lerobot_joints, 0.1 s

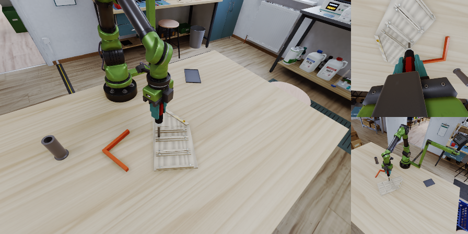R joints 12 12 14 108 -23 72 -36, 371 5 170, 0 0 -100, 34 -94 0, 28. Camera 703 -203 584, -50 44 -74, 59 80 8
{"j1.pos": 11.5, "j2.pos": 11.6, "j3.pos": 14.0, "j4.pos": 107.8, "j5.pos": -23.4, "j6.pos": 72.2, "j7.pos": -35.8, "grip.pos": 30}

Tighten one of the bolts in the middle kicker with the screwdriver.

{"j1.pos": 11.3, "j2.pos": 11.1, "j3.pos": 14.0, "j4.pos": 108.0, "j5.pos": -23.5, "j6.pos": 72.1, "j7.pos": -35.5, "grip.pos": 0}
